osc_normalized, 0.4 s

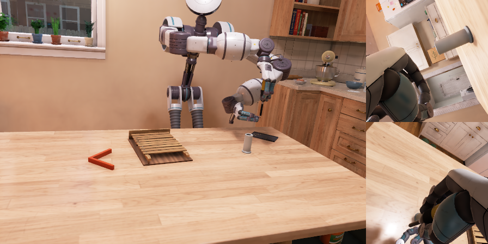R 779 135 271, -14 -3 -99, 96 -26 -13, 19, tips 22 39 153, 33 78 155, 9 80 154. L 771 131 142, 76 65 -8, -65 74 -16, 0, tips 24 -50 133, 28 -65 135, 9 -55 87. Base. Camera 2050 -702 539, -91 30 -29, 29 96 8

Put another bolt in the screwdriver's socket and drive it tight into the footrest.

[0.025, -0.048, 0.054, 0.012, 0.007, 0.007, 0.92, 0.000, 0.000, 0.000, 0.000, 0.000, 0.000, 0.000, 0.000, 0.000, -0.054, 0.068, -0.039, 0.071, 0.352, 0.158, 1.00, 0.000, 0.000, 0.000, 0.000, 0.000, 0.000, 0.000, 0.000, 0.000, 0.000, 0.000, 0.000]
